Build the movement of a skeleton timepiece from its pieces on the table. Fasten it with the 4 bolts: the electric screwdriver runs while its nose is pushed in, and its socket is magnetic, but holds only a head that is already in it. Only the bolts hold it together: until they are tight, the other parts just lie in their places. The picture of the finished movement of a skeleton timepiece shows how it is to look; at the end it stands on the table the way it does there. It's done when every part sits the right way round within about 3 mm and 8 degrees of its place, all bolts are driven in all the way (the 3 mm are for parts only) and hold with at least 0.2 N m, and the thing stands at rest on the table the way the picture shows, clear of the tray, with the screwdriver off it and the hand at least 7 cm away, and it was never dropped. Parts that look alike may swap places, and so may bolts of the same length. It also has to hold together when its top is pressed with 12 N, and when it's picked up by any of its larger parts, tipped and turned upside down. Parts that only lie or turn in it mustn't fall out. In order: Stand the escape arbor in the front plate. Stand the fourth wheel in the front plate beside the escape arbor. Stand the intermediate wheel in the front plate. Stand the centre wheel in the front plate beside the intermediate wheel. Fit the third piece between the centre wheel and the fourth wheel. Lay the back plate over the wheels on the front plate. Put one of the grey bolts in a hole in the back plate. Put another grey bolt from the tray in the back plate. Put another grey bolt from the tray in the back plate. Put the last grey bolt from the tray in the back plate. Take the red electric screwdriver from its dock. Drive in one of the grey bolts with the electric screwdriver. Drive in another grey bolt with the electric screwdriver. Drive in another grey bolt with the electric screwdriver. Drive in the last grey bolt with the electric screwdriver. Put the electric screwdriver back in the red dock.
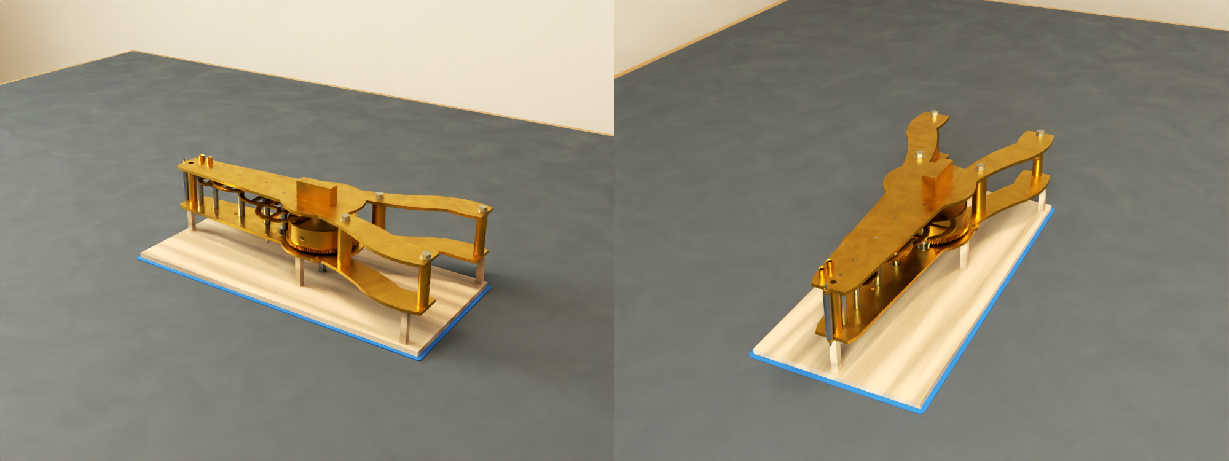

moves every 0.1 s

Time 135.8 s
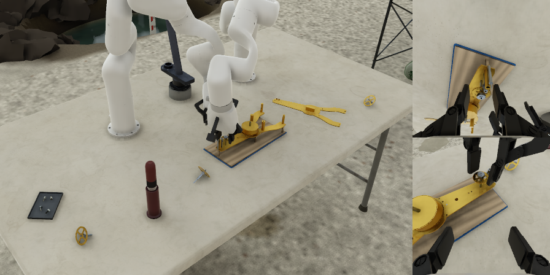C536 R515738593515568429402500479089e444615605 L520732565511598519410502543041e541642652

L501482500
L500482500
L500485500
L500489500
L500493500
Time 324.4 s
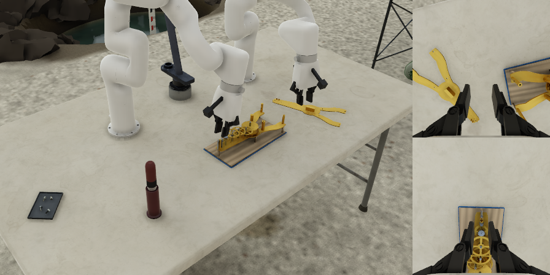C536 R517725563485598485429500570025e440614610 L598722616508599486415500447039e547612703

R499515499 L518515533505479503500
R500513500 L517515531505480503497
R500508499 L518515532505479504494
R500504500 L517515533504480505500
L517513531503481504500
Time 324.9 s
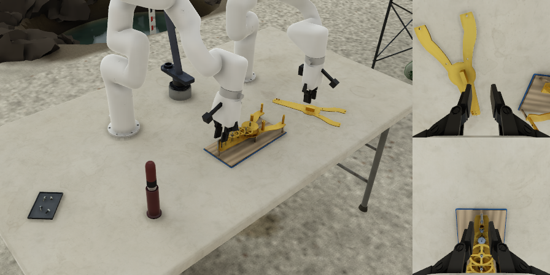C536 R516730562485598485429500571025e444616613 L607730633504600497442500419033e549612703

L514511527503483504500
L510508520502487503500
L508506514501491502497
L505504508501495501500
hold
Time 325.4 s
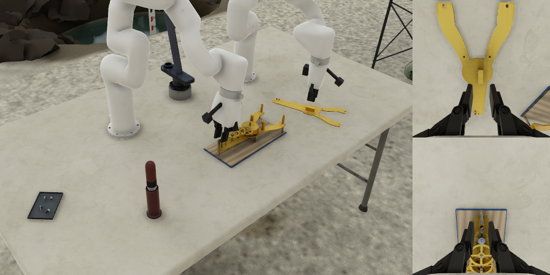C536 R516730562485598485429500571025e444616613 L612734642500600500458500409030e552612703

hold
hold
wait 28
R500499501
hold
R499499501
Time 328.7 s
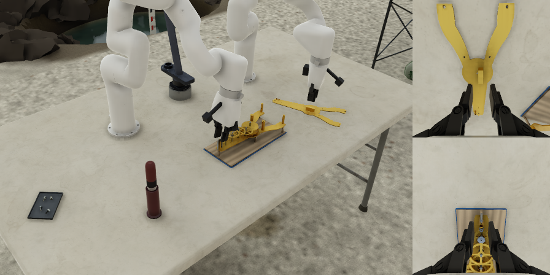C536 R516729563485598485429500571025e443616613 L612734642500600500458500409030e552612703

R499500500
R500501500
hold
hold
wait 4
R500500499
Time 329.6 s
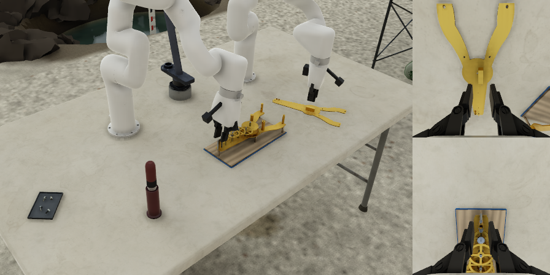C536 R516730563485598485429500571025e443616613 L612734642500600500458500409030e552612703

hold
hold
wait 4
R500501500
R500502500
R500502500
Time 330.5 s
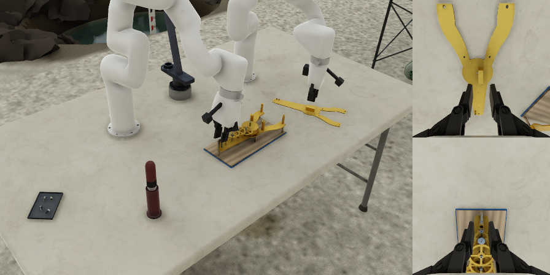C536 R516730562485598485429500571025e444616614 L612734642500600500458500409030e552612703

R500502500
R500502500
R500502500
R500502499
R500503500
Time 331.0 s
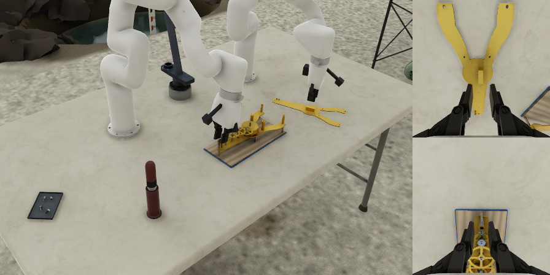C536 R516731562485598485429500571025e445616614 L612734642500600500458500409030e552612703

R500503500
R500502500
R500502500
R500502500
R500502500
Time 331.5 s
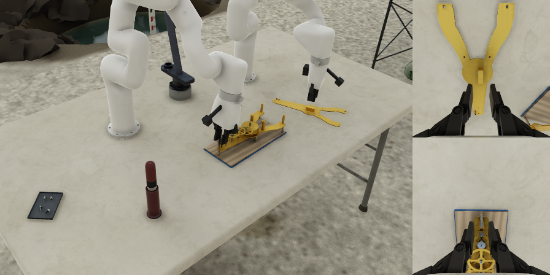C536 R516732562485598485429500571025e446617615 L612734642500600500458500409030e552612703

R500502500
R500502501
R500502500
R500502499
R500503500
